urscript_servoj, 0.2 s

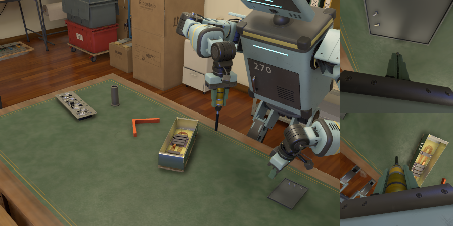R joints 131 9 -99 83 -74 84 9, 507 12 265, 2 3 -100, 89 -46 0, 32. L joints 67 50 -49 98 78 -87 -54, 483 273 53, -5 -30 -95, 100 -1 -5, 2. Torso joints 424. Base. Camera 1550 775 918, -62 -62 -48, -71 70 2
servoj([2.2858, 0.1614, -1.7278, 1.4448, -1.2862, 1.4690, 0.1536]) # right
rq_move(180) # right
servoj([1.1707, 0.8730, -0.8493, 1.7057, 1.3568, -1.5211, -0.9467]) # left
rq_move(251) # left
set_torso([0.424])
set_base([0.000, 0.000, 0.0000])

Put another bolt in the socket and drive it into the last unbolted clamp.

servoj([2.2877, 0.0806, -1.7121, 1.3832, -1.2732, 1.4806, 0.1755]) # right
rq_move(254) # right
servoj([1.1322, 0.8375, -0.7967, 1.6795, 1.4313, -1.4897, -0.6406]) # left
rq_move(255) # left
set_torso([0.426])
